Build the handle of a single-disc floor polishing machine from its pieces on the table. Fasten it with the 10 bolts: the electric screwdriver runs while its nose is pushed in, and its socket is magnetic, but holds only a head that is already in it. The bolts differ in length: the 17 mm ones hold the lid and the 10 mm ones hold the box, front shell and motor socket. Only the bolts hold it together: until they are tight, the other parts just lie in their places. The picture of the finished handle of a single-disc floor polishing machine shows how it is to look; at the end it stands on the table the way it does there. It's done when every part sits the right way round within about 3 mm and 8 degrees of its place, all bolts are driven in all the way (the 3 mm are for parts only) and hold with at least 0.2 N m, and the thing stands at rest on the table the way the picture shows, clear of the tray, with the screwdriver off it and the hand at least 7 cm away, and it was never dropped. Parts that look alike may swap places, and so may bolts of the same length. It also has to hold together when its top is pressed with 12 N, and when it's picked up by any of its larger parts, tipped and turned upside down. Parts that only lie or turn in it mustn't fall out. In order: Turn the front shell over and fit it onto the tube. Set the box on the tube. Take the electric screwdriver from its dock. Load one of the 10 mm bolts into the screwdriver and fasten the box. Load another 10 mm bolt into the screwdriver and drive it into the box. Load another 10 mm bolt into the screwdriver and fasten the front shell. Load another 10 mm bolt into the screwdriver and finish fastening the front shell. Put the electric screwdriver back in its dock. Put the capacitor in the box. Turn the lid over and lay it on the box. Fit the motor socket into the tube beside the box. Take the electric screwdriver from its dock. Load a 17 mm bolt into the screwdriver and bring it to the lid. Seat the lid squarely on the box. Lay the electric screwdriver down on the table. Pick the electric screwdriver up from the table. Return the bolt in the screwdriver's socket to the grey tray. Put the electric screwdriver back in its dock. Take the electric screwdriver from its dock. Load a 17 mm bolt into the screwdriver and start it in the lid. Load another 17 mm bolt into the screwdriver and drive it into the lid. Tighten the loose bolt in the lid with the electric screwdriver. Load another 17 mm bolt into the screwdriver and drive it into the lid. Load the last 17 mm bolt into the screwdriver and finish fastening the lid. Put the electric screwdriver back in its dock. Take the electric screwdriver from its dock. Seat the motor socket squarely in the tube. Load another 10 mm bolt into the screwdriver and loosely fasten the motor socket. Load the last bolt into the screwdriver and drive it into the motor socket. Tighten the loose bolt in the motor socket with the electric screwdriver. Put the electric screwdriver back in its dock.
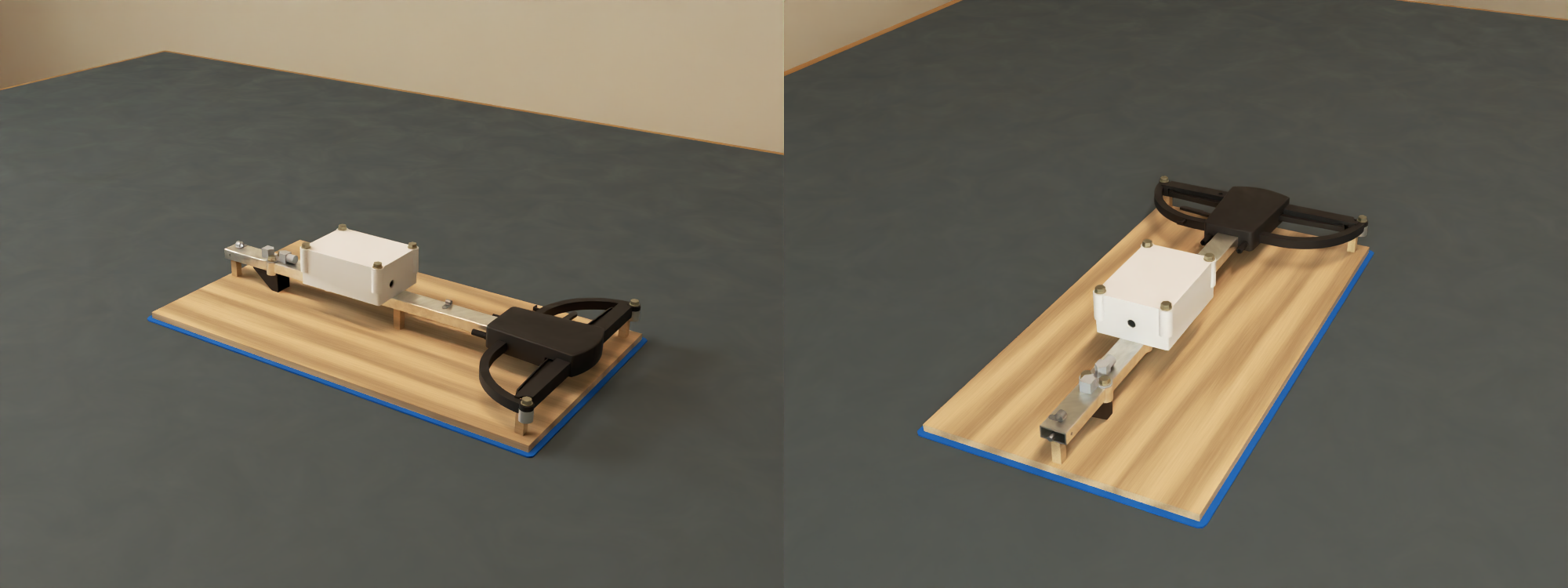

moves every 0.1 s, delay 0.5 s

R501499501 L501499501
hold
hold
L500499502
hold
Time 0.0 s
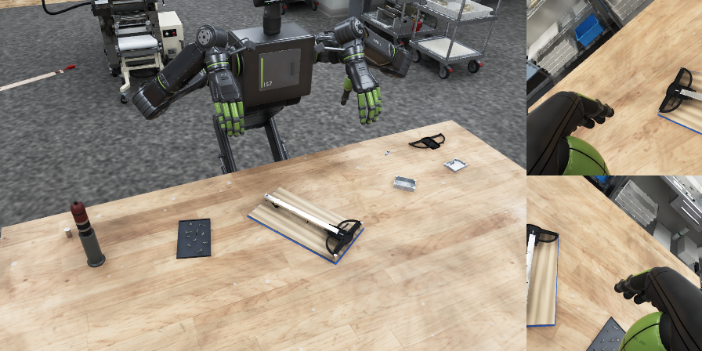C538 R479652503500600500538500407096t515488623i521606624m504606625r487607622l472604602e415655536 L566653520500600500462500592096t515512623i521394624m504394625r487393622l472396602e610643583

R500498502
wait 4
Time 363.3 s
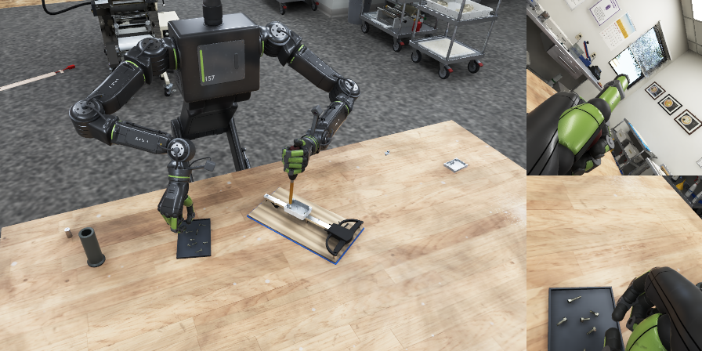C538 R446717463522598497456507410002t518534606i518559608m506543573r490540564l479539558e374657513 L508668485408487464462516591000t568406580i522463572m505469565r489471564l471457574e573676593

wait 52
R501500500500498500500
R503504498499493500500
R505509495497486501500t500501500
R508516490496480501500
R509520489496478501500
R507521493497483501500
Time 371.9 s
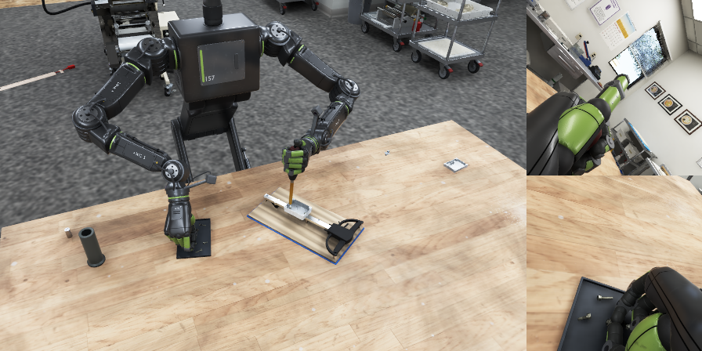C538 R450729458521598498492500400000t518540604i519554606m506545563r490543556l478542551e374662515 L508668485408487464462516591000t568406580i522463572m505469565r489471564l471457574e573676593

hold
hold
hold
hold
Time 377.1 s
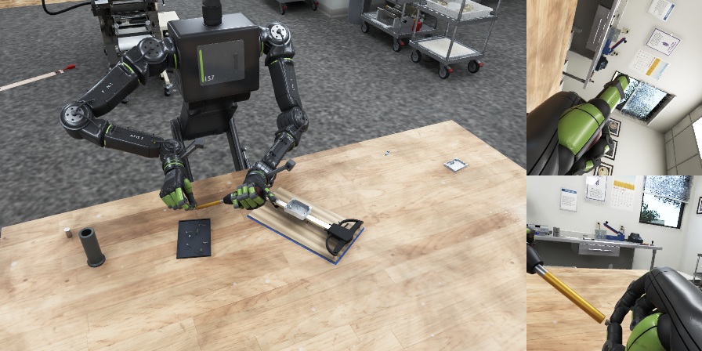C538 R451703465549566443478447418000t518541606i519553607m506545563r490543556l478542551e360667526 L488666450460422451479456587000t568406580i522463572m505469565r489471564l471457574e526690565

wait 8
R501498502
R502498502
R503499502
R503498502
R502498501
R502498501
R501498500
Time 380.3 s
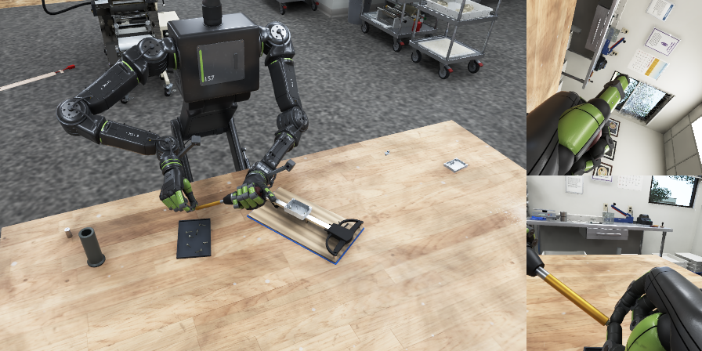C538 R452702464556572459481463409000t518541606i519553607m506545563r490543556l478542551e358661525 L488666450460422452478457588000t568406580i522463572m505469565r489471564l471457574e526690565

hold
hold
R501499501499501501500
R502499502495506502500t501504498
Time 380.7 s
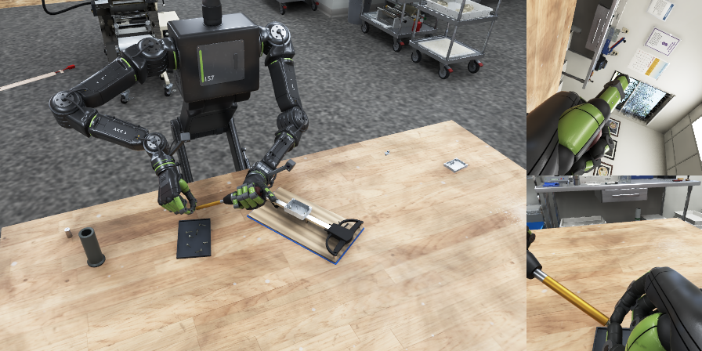C538 R453703465562576480487484402000t518541605i519553607m506545563r490543556l478542551e356656526 L488666450460422452479457588000t568406580i522463572m505469565r489471564l471457574e526690565

R502499504490512503500
R502498505486515503500i501496498
R503498504485516503500e520520492
R503499504485515502500
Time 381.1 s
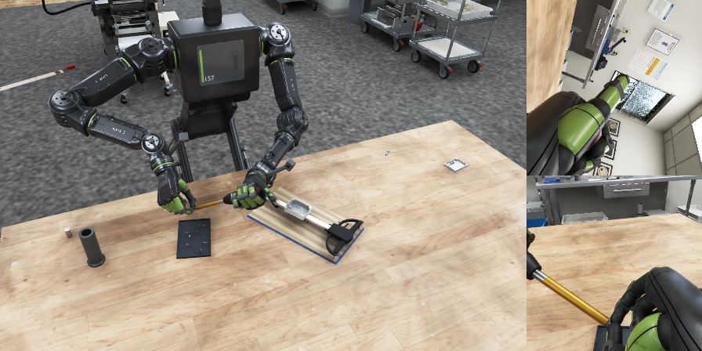C538 R453703465562576480487485402000t518541605i519553607m506545563r490543556l478542551e356656526 L488666450460422452479457588000t568406580i522463572m505469565r489471564l471457574e526690565

R502500504487512502500 Lm500498495
R500501504492507501500t501503498
R498500503
R497500502
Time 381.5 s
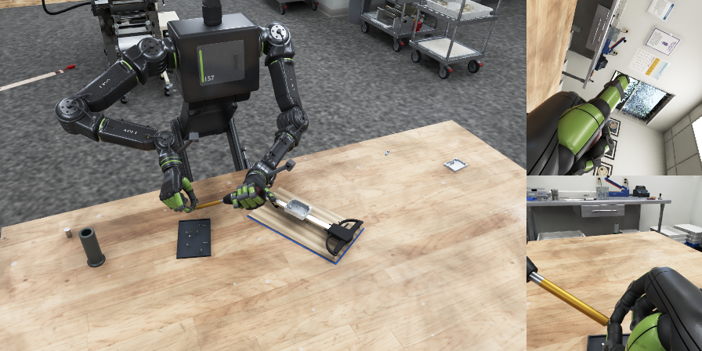C538 R453702465553572456470467411000t518541606i519553607m506545563r490543556l478542551e361663524 L488666450460422452479456587000t568406580i522463572m505469565r489471564l471457574e526690565

R497501502
hold
hold
hold
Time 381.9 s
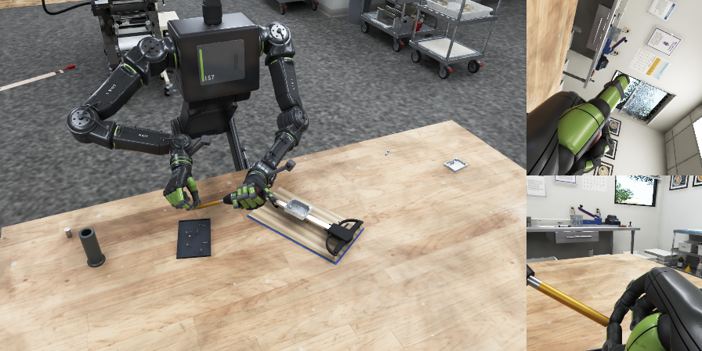C538 R452702465546567441460456419000t519540606i519553607m506545563r490543556l478542551e366668523 L488666450460422451479456587000t568406580i522463572m505469565r489471564l471457574e526689565

hold
hold
hold
hold
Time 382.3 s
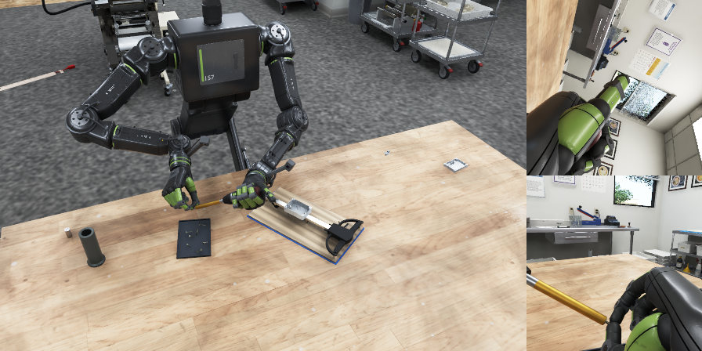C538 R452703465546567441460456419000t519540606i519553607m506545563r490543556l478542551e365668523 L488666450460422451479456587000t568406580i522463572m505469565r489471564l471457574e526689565

hold
hold
hold
hold
hold
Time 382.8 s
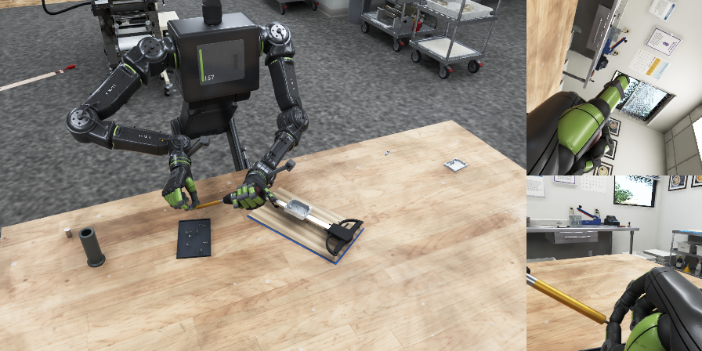C538 R452703465546567442460457419000t519540606i519553607m506545563r490543556l478542551e365668523 L488666450460422451479456587000t568406580i522463572m505469565r489471564l471457574e526689565

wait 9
Rt499503498
hold
hold
hold
hold
Rt501504498
hold
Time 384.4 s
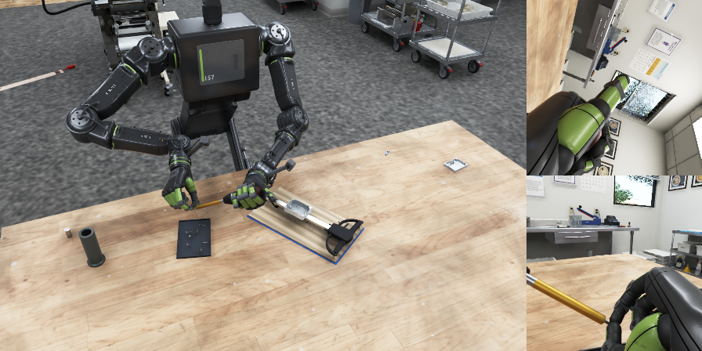C538 R451703465546567442460457419000t518540606i519553607m506545563r490543556l478542551e365668523 L488666450460422451479456587000t568406580i522463572m505469565r489471564l471457574e526689565

hold
hold
hold
hold
hold
hold
hold
hold
Ri500497498
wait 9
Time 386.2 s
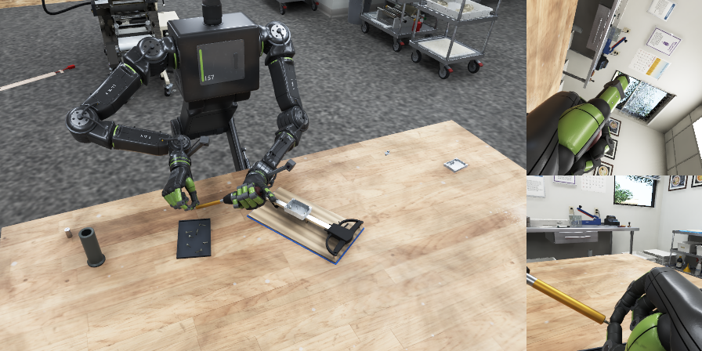C538 R451703465546567442460457419000t518541606i519553607m506545563r490543556l478542551e365668523 L488666450460422451479456587000t568406580i522463572m505469565r489471564l471457574e526689565

hold
hold
hold
hold
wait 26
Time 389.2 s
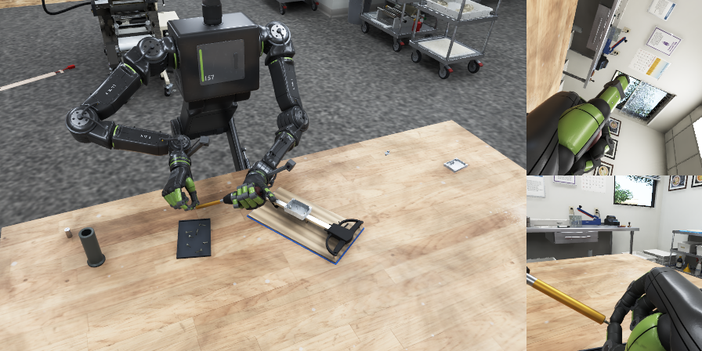C538 R451703465546567442460457419000t518541606i519553607m506545563r490543556l478542551e365668523 L488666450460422451479456587000t568406580i522463572m505469565r489471564l471457574e526689565

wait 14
Ri500497499
hold
hold
hold
Rt501504497
hold
hold
R500500501t500502499i500499499 L501498501500499501500
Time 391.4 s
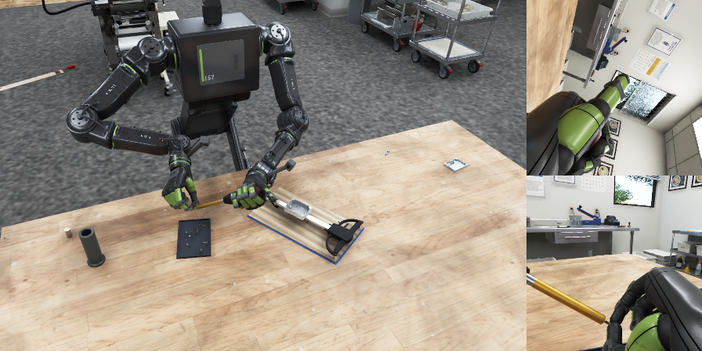C538 R451703465546567442460457419000t518541606i519553607m506545563r490543556l478542551e365668523 L488666450460422451479456587000t568406580i522463572m505469565r489471564l471457574e526689565

Rt499500500i500499500 L502497501e503497497
R500500502t500498500i500502500 L506496500500499500500
R501500502500500501500t500495500i499505500 L511494501500499498500
R508500502499499502500m500500502r500499502l500499501 L518494503500498495500
R520500503499497504500i499504500m500499507r500500504l501497503e515503491 L528494505500497491500e524497507
R532500503500494506500t500498501m500498508r500499504l501498505 L536494508501496487500
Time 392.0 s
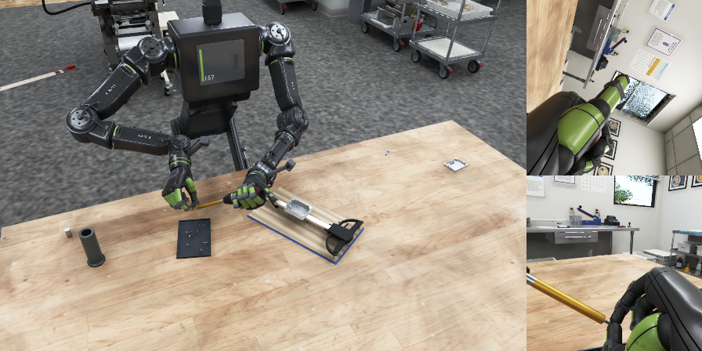C538 R451703465546567442460457419000t517541606i519553607m506545563r490543556l478542551e365668523 L488666450460422451479456587000t568406580i522463572m505469565r489471564l471457574e527689565

R542499501500493508500i500501501m500498505r500497504 L542493512501495484500
R547499501499493509500m500499503r500498504l500500502e537505483 L544493514500496482500
R548498500499492509500m500500502r500499505l500500502 L545494515499496481500
R548499501500492508500m500500502r500501503 L546494514498496480500
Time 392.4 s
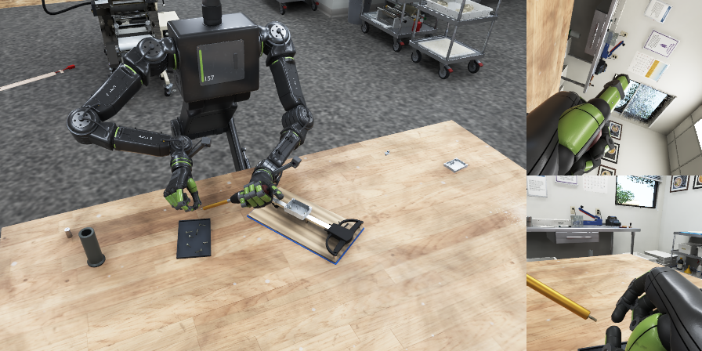C538 R455704466545568442463455419000t518536606i518558607m506544566r490542558l478540552e368669521 L495665451456426450473458587000t568406580i522463572m505469565r489471564l471457574e533688566

R548499502500492508500m500501502r500500502l500500502e540500489 L545494513498497481500
R549500503500492508500r500500501l500500502 L546493512498498481500
R549500503500491508500m500501502e542496491 L545494513498498481500
R548500503500491508500l501500502 L545494513497498480500
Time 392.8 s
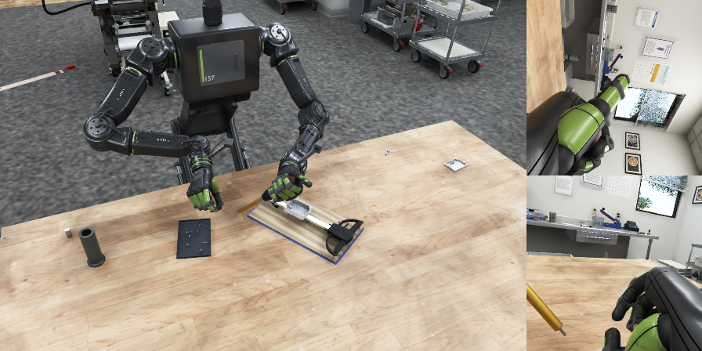C538 R477705466542574447481451415001t518535607i518559608m506543572r490540564l479539557e383671515 L516663456440441446455468584000t568406580i522463572m505469564r489471564l471457574e549687574

R547498502500491507500 L543494513497499480500
R547499502500491507500e541493498 L543494513497500480500
R546501502500491507500 L543496512497501481500
R546500502500491507500 L540496511496501483500
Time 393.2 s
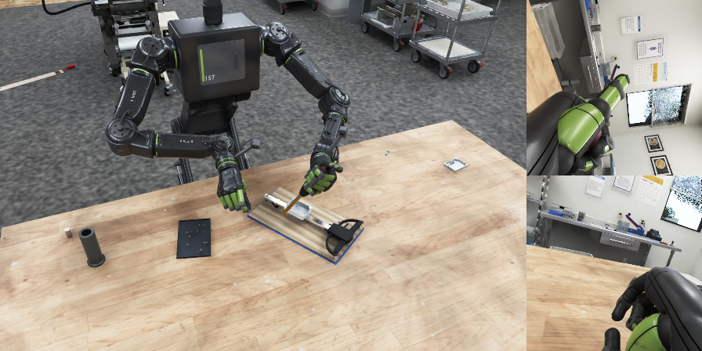C538 R498705467539579452497449414002t518535607i518559608m507543574r490540566l478539559e401671511 L535663461428459445446485583000t568406580i522463572m505469564r489471564l471457574e566675581

R545500501500491507500e541491505 L532499509497501485500
R545499501500491506500 L520503506498501489500
R546499501501491506500 L510508504499501494500
R545498502501490506500 L502512502
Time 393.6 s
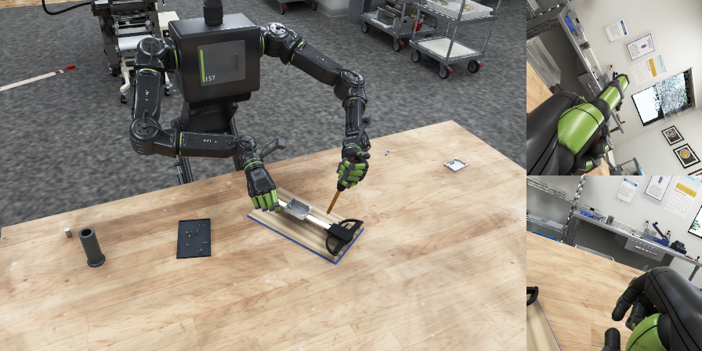C538 R516706467536583457512450414002t518535607i518559608m507544575r490540566l479539560e418669510 L551662466419476446444503583000t568406580i522463572m505469564r489471564l471457574e575661585

R543498501501491506500e544487518 L499513501500500499500
R535498501501493505500 L498510500
R523498501500495503500 L498506500500500499500
R511499500500497501500 L498503501
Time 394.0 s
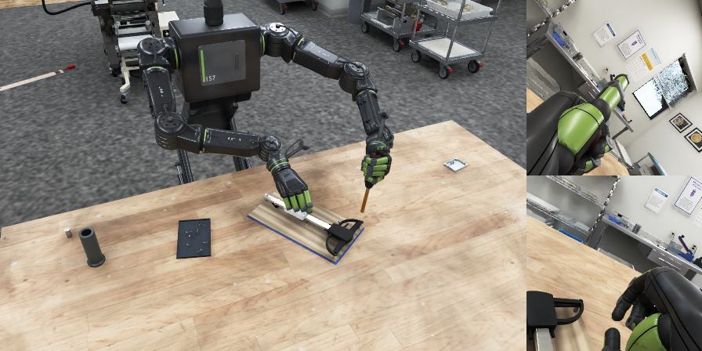C538 R539707468533587463531453417002t518535607i518559608m507544575r490540566l479539560e437665513 L562665469415487448447515583000t568406580i522463572m505469564r489471564l471457574e577657585

R503499500
hold
hold
hold
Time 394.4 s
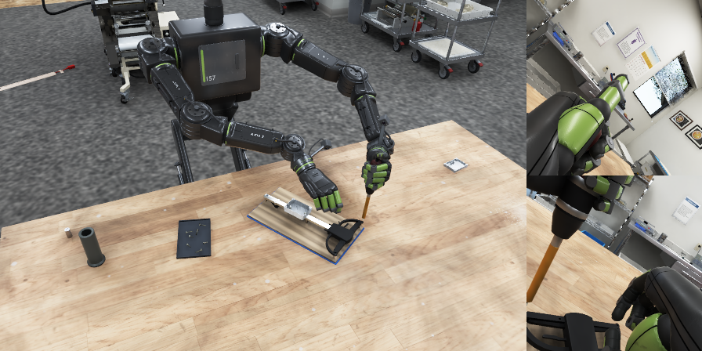C538 R552707468530589467542456420002t518535607i518559608m507544575r490540566l479539560e452661520 L562670468415487448447515583000t568406580i522463572m505469564r489471564l471457574e575660584

hold
hold
hold
hold
R498498501
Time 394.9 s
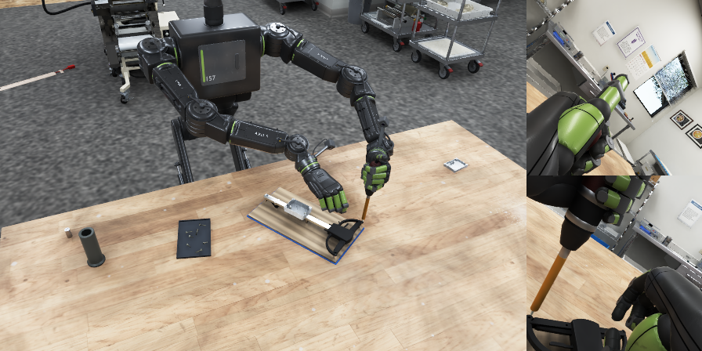C538 R553707468530589467542457420002t518535607i518559608m507544575r490540566l479539560e454661521 L562670468415487448447515583000t568406580i522463572m505469564r489471564l471457574e575660584

hold
hold
hold
hold
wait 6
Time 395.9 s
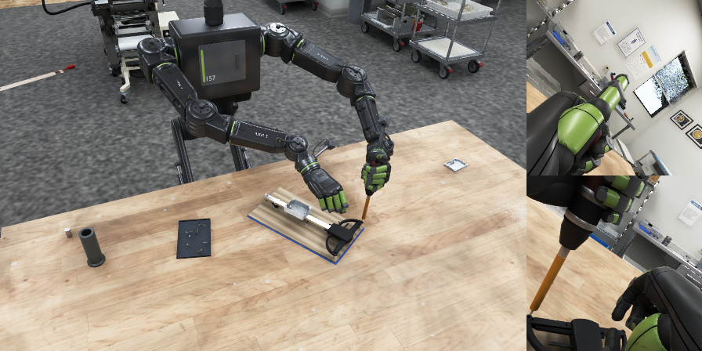C538 R553707468530589467542457420002t518535607i518559608m507544575r490540566l479539560e453661521 L562670468415487448447515583000t568406580i522463572m505469564r489471564l471457574e575660584

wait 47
L499499501
L499500502
hold
L498499502
hold
hold
hold
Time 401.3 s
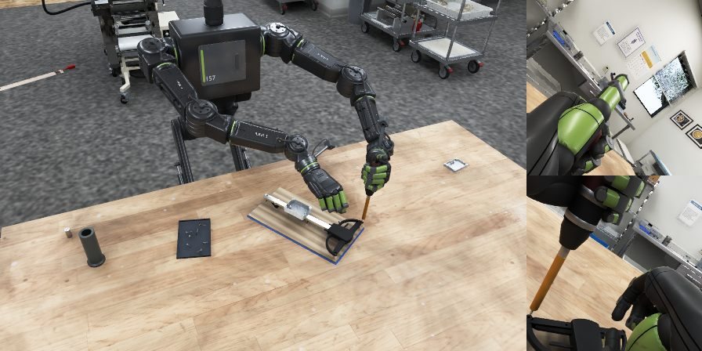C538 R553707468530589467542457420002t518535607i518559608m507544575r490540566l479539560e453661521 L562671469415488448447515583000t568406580i522463572m505469564r489471564l471457574e575660584

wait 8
L497498502
L497499502
L498500501
L499500500
L498501500
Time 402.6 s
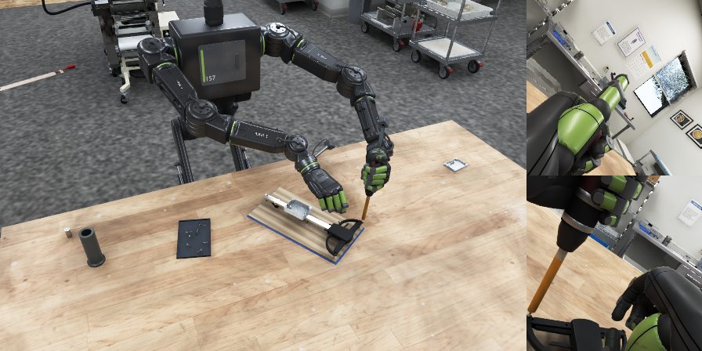C538 R553707468530589467542457420002t518535607i518559608m507544575r490540566l479539560e453661521 L562671469415487448447515583000t568406580i522464572m505469564r489471564l471457574e575660584

hold
hold
hold
hold
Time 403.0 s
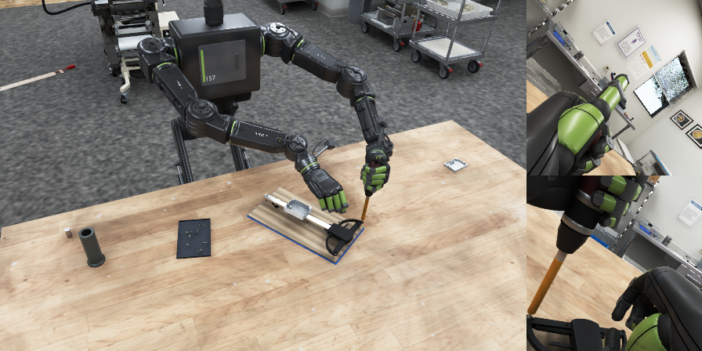C538 R553707468530589467542457420002t518535607i518559608m507544575r490540566l479539560e453661521 L562671469415487448447515583000t568406580i522463572m505469564r489471564l471457574e575661584

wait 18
L498500501
L498506501
L498511501
L498513501
hold
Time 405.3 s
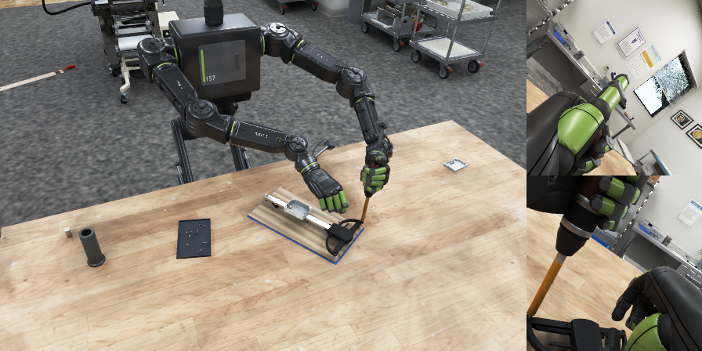C538 R553707468530589467542457420002t518535607i518559608m507544575r490540566l479539560e453661521 L562672469415487448447515583000t568406580i522463572m505469564r489471564l471457574e575661584

L500508501
hold
L500507501
Li500500497
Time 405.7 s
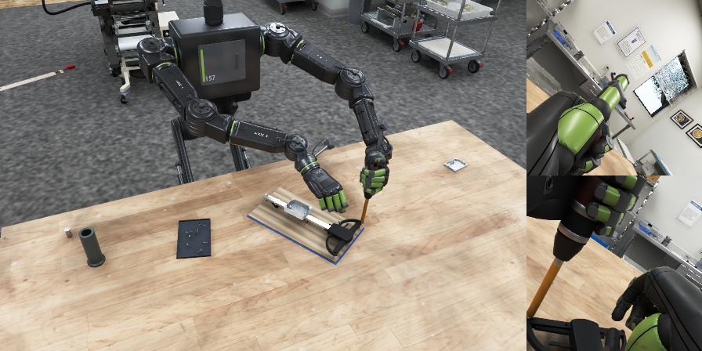C538 R553706469530589467542456421002t518535607i518559608m507544575r490540566l479539560e454661521 L561674469415488448447516583000t568406580i522463572m505469564r489471563l471457574e574662583

hold
hold
Le496511500
R498498500
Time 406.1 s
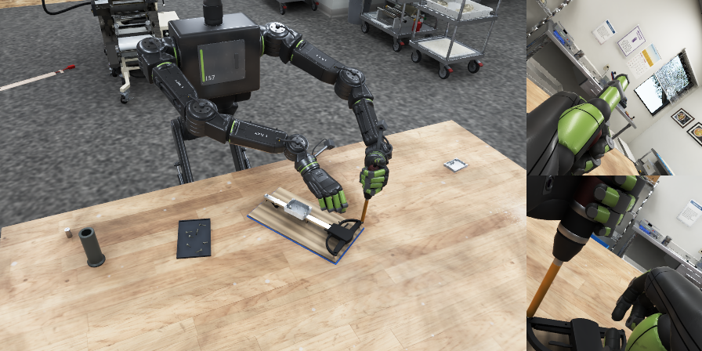C538 R553707468530589467542457420002t518535607i518559608m507544575r490540566l479539560e454661522 L561674469415489448447515583000t568406580i522463572m505469564r489471564l471457574e574662582

R494497499 L500505502
R488495498501502500500
R476495496503505500500
R465497495506508500500e473498483
